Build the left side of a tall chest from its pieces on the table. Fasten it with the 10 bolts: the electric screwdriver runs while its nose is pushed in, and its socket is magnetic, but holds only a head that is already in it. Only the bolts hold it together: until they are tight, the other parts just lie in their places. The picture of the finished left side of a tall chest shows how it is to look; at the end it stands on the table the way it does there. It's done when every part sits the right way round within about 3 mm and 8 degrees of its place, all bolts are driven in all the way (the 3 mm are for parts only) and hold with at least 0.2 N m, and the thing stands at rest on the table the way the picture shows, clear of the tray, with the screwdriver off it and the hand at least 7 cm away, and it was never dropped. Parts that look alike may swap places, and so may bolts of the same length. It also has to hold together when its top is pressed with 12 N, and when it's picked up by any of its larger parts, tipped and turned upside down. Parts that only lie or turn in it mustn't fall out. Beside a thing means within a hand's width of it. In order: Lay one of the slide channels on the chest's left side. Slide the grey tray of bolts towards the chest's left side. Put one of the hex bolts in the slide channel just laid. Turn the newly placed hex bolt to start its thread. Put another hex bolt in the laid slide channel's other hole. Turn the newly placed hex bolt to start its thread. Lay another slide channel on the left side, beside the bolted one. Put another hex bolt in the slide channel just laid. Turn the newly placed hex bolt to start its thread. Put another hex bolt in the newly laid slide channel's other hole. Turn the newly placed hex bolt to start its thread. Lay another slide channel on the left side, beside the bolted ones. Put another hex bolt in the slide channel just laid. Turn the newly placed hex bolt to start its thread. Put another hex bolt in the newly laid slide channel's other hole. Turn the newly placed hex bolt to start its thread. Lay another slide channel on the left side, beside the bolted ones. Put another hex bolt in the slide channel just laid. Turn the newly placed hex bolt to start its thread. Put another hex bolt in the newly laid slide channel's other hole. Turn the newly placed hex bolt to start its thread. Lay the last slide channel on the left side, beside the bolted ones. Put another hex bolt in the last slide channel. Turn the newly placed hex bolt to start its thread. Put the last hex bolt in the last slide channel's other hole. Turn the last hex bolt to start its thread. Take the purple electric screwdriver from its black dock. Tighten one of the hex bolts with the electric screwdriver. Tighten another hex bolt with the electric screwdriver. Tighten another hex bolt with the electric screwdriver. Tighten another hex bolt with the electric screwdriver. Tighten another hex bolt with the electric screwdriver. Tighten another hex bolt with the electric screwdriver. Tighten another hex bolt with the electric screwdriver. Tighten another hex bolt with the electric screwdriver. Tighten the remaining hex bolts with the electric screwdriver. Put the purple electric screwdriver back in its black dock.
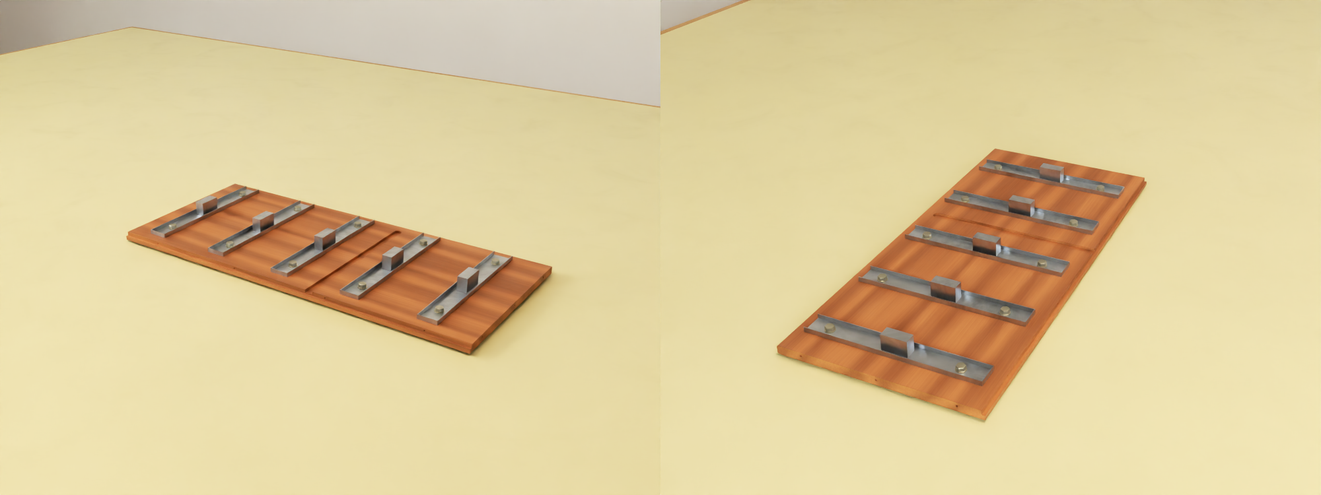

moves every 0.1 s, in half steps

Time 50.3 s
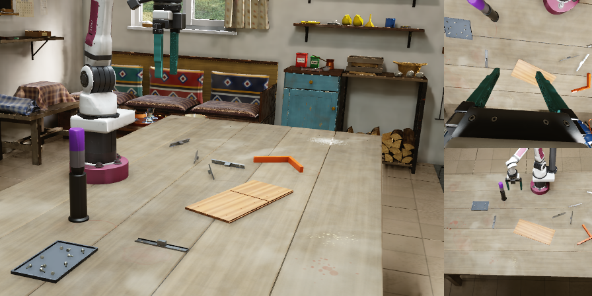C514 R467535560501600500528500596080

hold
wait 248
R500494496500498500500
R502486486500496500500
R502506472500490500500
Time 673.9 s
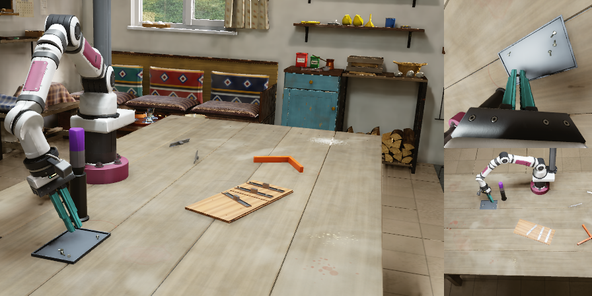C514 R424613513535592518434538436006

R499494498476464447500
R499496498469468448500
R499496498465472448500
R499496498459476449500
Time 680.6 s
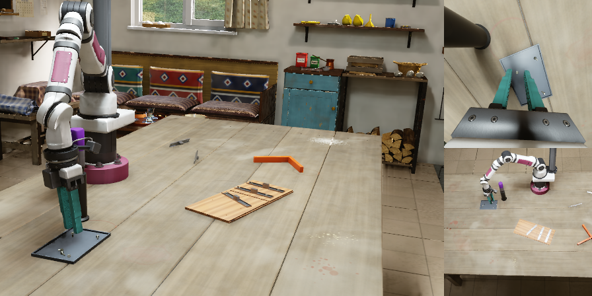C514 R423614511508600504575496434026

R498500501490480516500
R500500500496492506500
hold
hold
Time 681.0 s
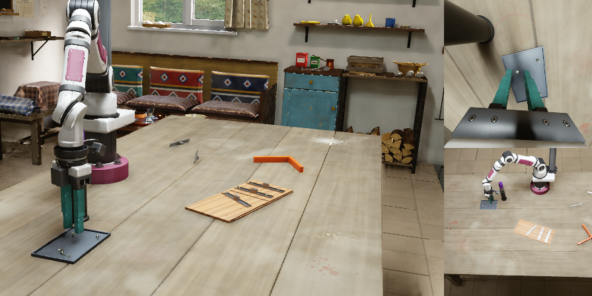C514 R423614511500600500581499441026

hold
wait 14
R500500500500500500488
R498502501
R496508500
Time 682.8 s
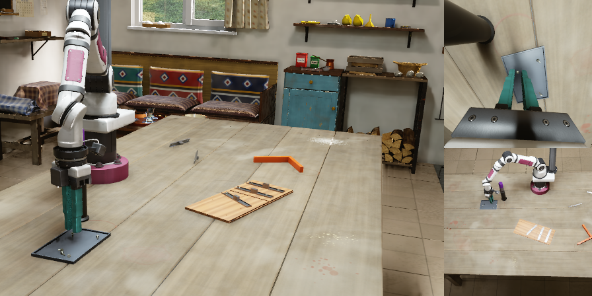C514 R423614511501600500581499441014

R497510499
R500506500
R500504500
hold
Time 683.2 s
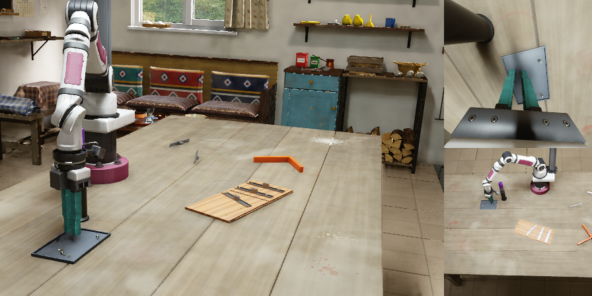C514 R422616511501600500581499441014

hold
hold
hold
hold
hold
hold
hold
hold
hold
hold
hold
hold
hold
hold
hold
hold
hold
hold
R500498500
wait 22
R500500500500500500486
hold
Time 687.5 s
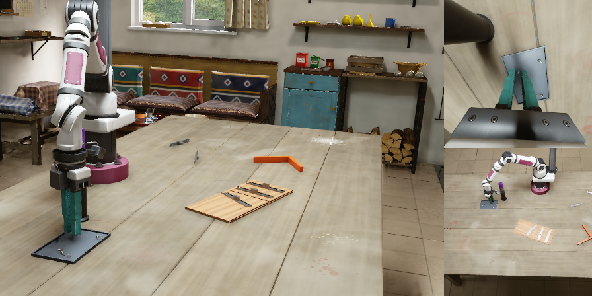C514 R422616511501600500581499441014

hold
hold
hold
hold
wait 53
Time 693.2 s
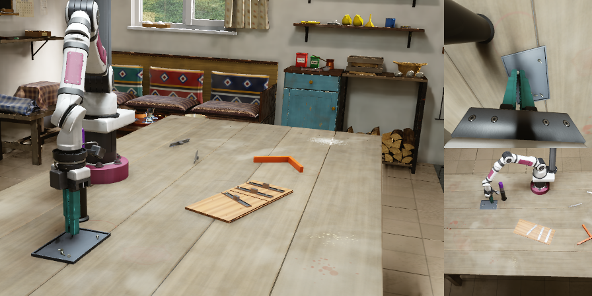C514 R422616511501600500581499441005

hold
hold
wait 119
R501496502
R511480508500492500500
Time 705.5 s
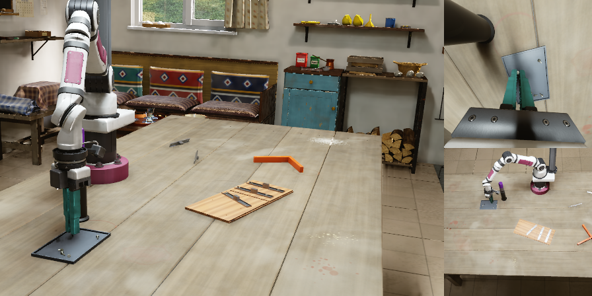C514 R423615511501600500581499441005

R525464514500478500500
R550466528501456502500
R573474537503436501500
R582480542502422499500
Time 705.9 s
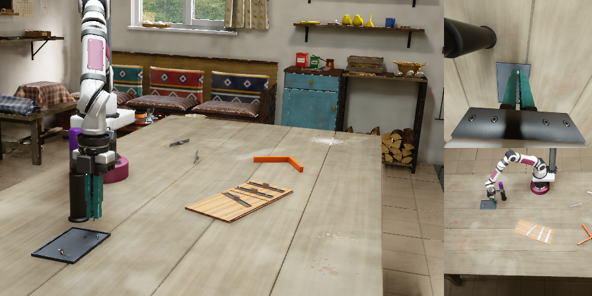C514 R435608518499600500597500476005

R581482544501414497500
R577488542502410499500
R572492540502410499500
R569492539502410499500
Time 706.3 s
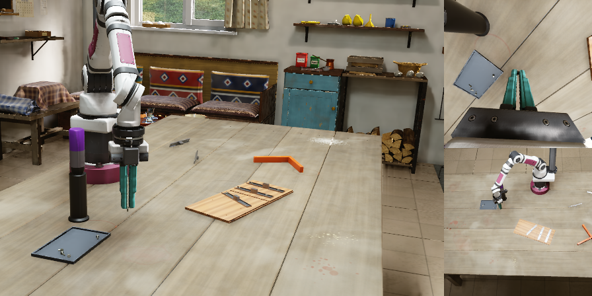C514 R452605526500600499591501542005

R567494540502410499500
R564496537502410499500
R563494535502410499500
R561494536502408499500
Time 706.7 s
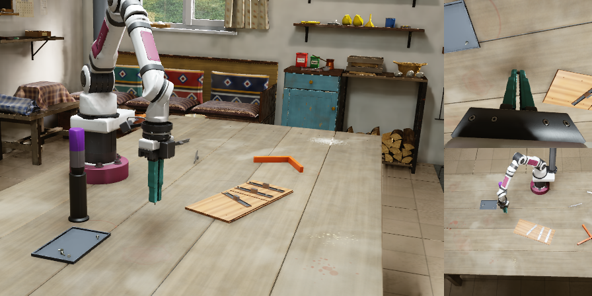C514 R466604535499600500544501590005

R557496538502410499500
R557498536501410497500
R557498536501410497500
R559500537502410499500
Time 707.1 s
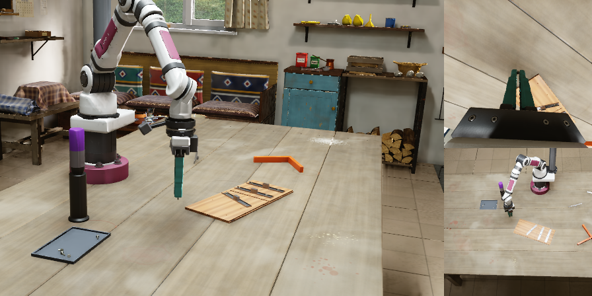C514 R479603543499600500476500597005

R560502539502410499500
R560502539502410499500
R560504539501410497500
R559506542501410497500
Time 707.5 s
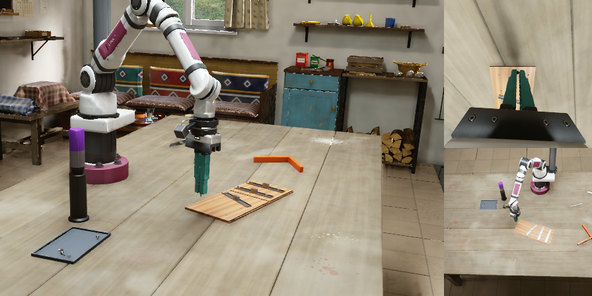C514 R492604552499600500420500560005

R560506544501410497500
R563506544502410499500
R565508548502410499500
R567510553501410497500
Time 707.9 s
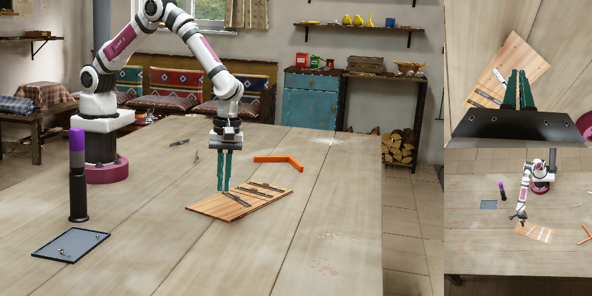C514 R506605563499600500400499495005

R567510558501414497500
R567512558501422497500
R562516552501434497500
R546524537502452499500
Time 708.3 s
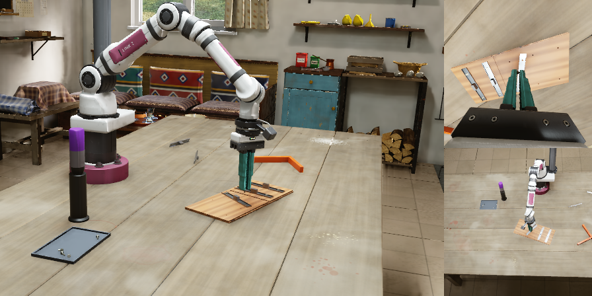C514 R519608574499600499417499444005

R531526522502468499500
R516518510501484497500
hold
R500500500
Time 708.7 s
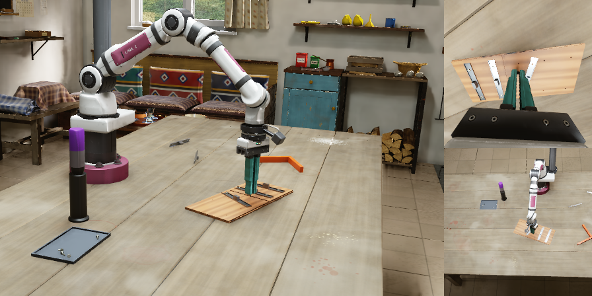C514 R522611576500600500424500435005

hold
hold
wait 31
R503500496
R507502492
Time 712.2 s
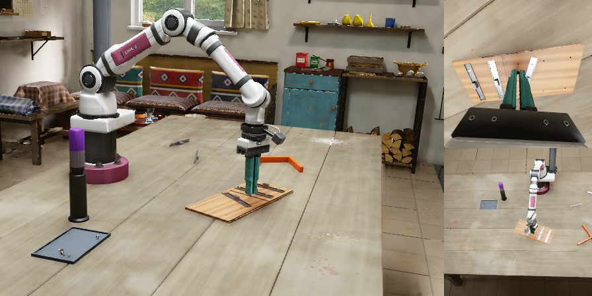C514 R522611576500600500424500435005

R512506487
R512508487
R511508490
R508508494
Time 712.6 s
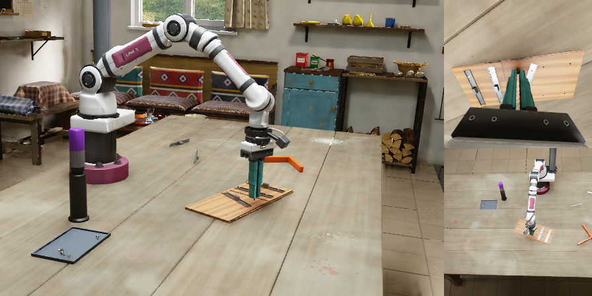C514 R525613573500600500424500435005

hold
R502502499
hold
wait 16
R498502501
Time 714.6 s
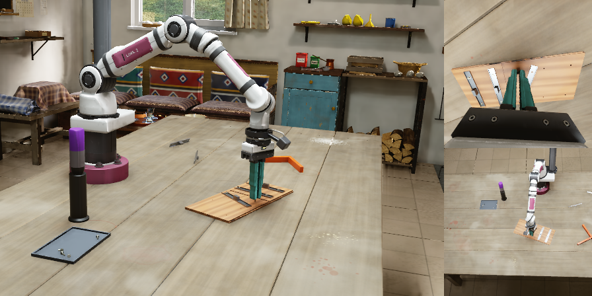C514 R525614573500600500424500435005

R498504501
R500504500
R500504500
R500504500
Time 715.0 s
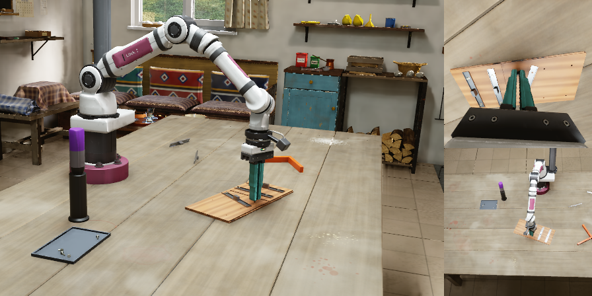C514 R525615573500600500424500435005

R501504502
R501504502
R500504500
R499504498
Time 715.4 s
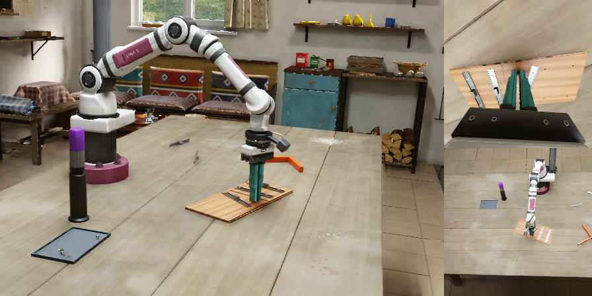C514 R525615574500600500424500435005

R500500500
hold
hold
hold
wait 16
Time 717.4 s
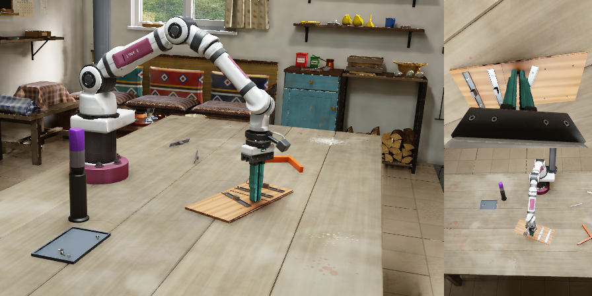C514 R525615574500600500424500435004

R497500499
R497502499
R498504501
R499506503
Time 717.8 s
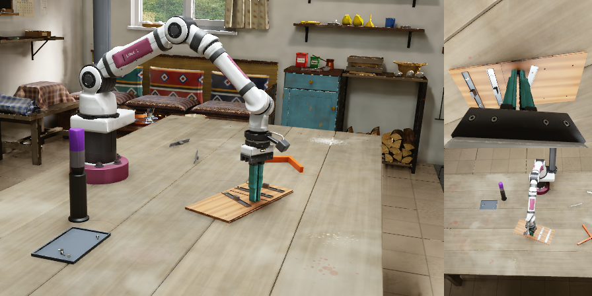C514 R525615573501600499424500435004

hold
R498504501
R497504499
hold
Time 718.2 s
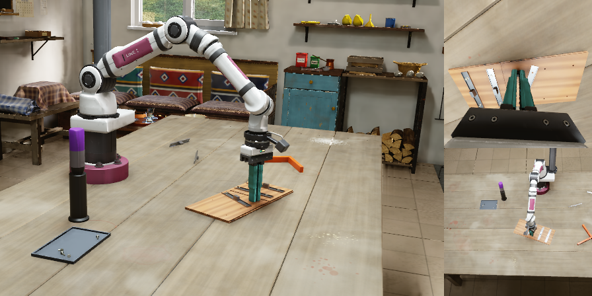C514 R524616574501600500424500435004

R497506499
R499506498
hold
R501504497
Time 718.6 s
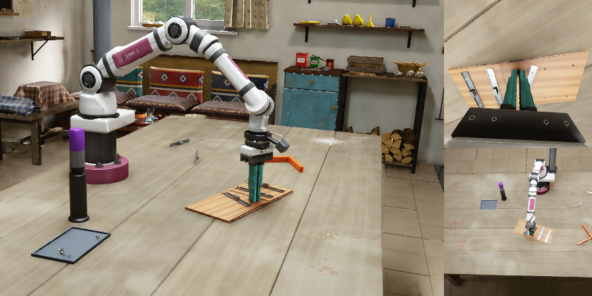C514 R524616574500600500424500435004

hold
R502504499
hold
hold
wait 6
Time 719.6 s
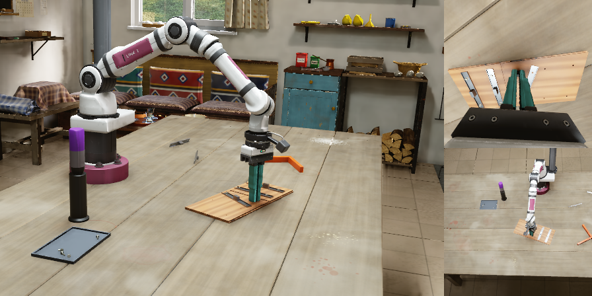C514 R524616574500600500424500435004

R502504499500504500500
R500504500500540500500
R500504500499580498500
R500504500499600498500
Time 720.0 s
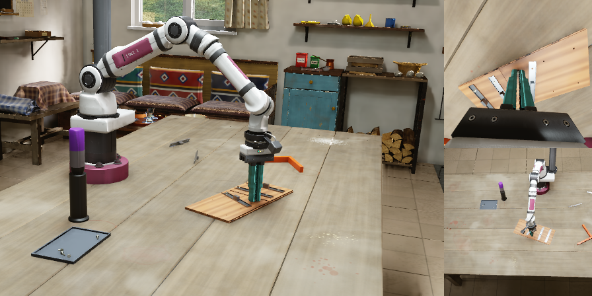C514 R525616573501600500405500470004

R500504500500604500500
R500504500500604500500
R500504500500604500500
R500504500500604500500
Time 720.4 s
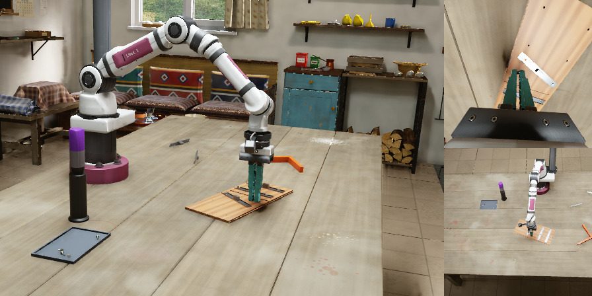C514 R525616573501600500411501546004

R500504500500606500500
R500506500500606500500
R500504500502604499500
R500504500502604499500
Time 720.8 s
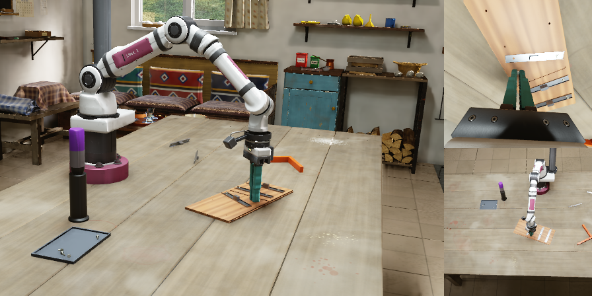C514 R525616573501600500470500596004

R500504500500606500500
R500506500500606500500
R500504500500604500500
R500504500500604500500
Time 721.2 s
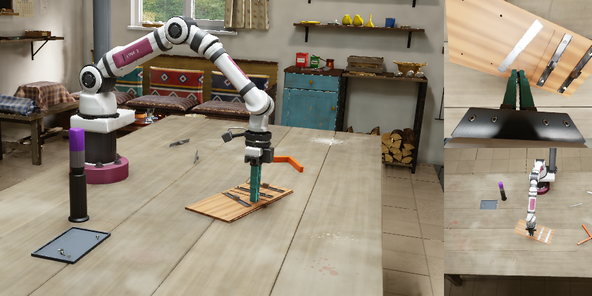C514 R525616573500600499547500588004

R500504500500604500500
R500504500501604497500
R500506500499606498500
R500504500500606500500
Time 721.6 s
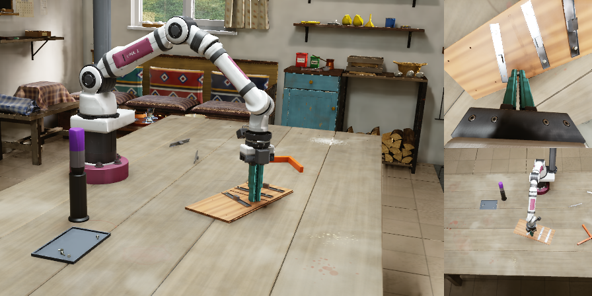C514 R524616573500600499596500528004

R500504500502604499500
R500504500502604499500
R500504500500604500500
R500506500500604500500
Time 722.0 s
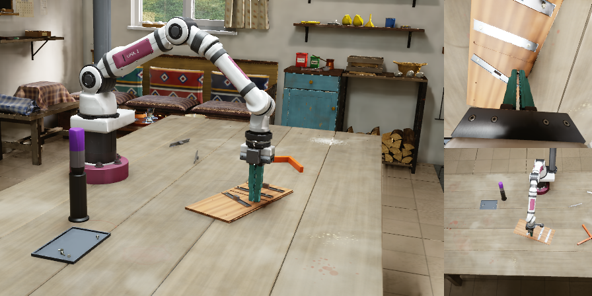C514 R524616573500600499588500452004

R500504500500606500500
R500504500500606500500
R500504500499604498500
R500504500499604498500
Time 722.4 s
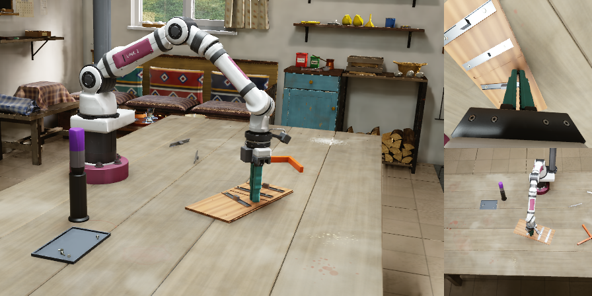C514 R524616573500600499528499404004

R500504500500606500500
R500504500500606500500
R500504500500600500500
R500504500500564500500
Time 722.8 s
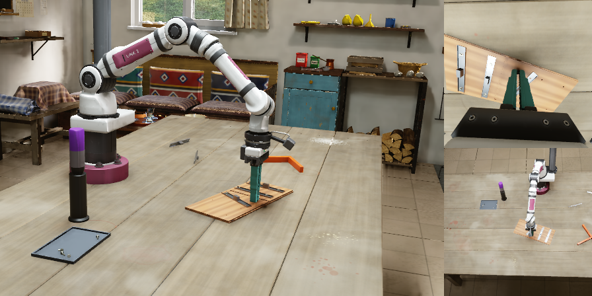C514 R524616573500600500456500410004

R500504500500524500500
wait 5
R500502500
R498502501500500500514
R498500501500500500507
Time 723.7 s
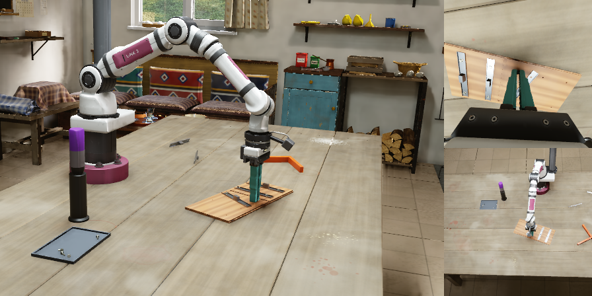C514 R524616573500600500452500412004

hold
hold
R501500502500490500500
R503500501500450500500
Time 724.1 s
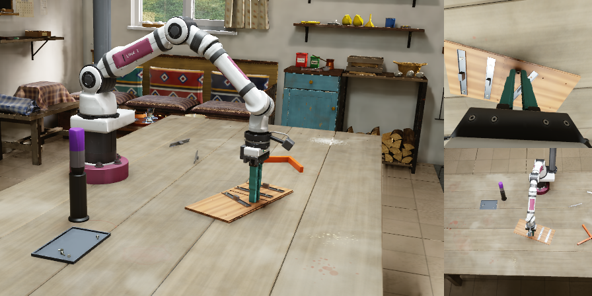C514 R524616574500600500459500409011

R502500499500410500500
R500500500500394500500
R498500501500390500500
R500500500500390500500
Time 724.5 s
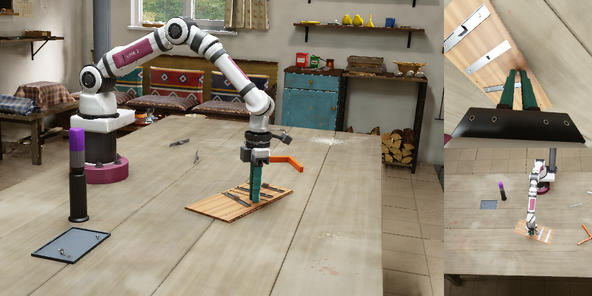C514 R524616574500600500537500407011

R500500500500390500500
R499500498500390500500
R499500498500390500500
R500500500501390502500
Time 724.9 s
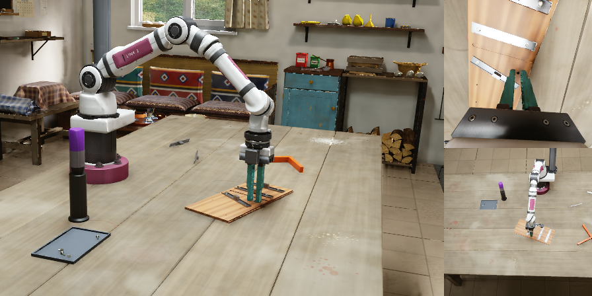C514 R524616573500600499594499466011

R500500500501390502500
R500500500500390500500
R500500500500390500500
R500500500500390500500
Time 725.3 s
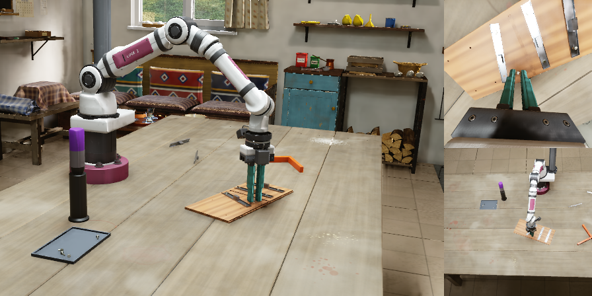C514 R524616573500600500588500547011

R500500500500390500500
R500500500500390500500
R500500500500390500500
R500500500500390500500
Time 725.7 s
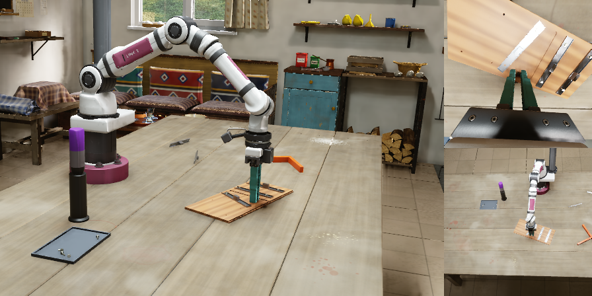C514 R525616573501600500524500597011

R500500500498390501500
R500500500498390501500
R500500500500402500500
R500500500500442500500
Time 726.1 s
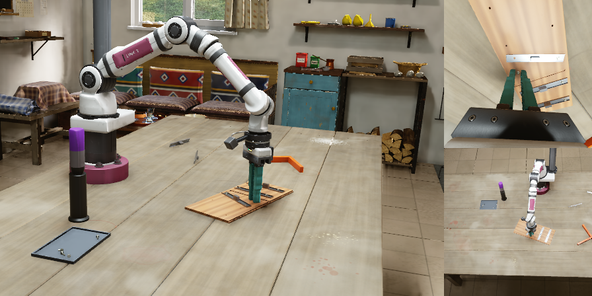C514 R525616573501600500452500587011

R500500500500480500488
hold
hold
hold
hold
